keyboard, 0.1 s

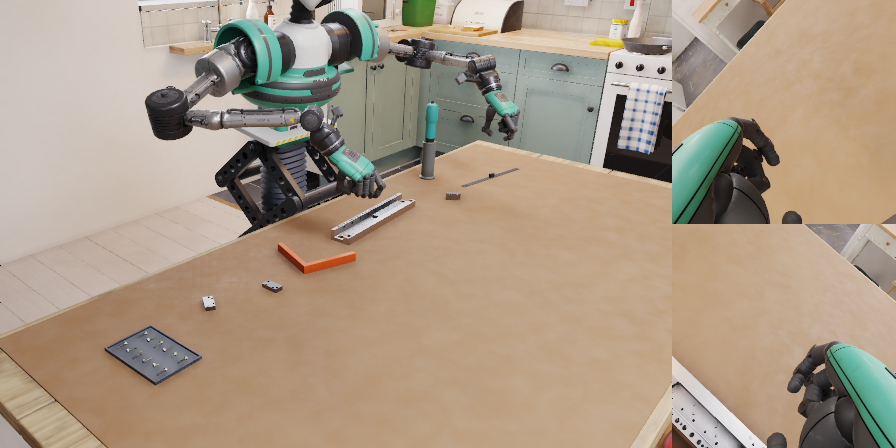R 60 547 1381, 4 98 17, 93 3 -37, 25, tips 16 19 108, 17 74 108, 6 43 73, -10 40 65, -21 39 58. L 473 516 1770, 0 100 0, -56 0 83, 29, tips 16 -17 107, 16 -77 108, 7 -44 74, -10 -40 66, -21 -39 60. Base. Camera 658, 0 41 91, 100 -1 0

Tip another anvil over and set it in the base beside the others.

R> d15 f3 w16 i1 q1 x10 thumb 0 -5 1 index -1 5 2
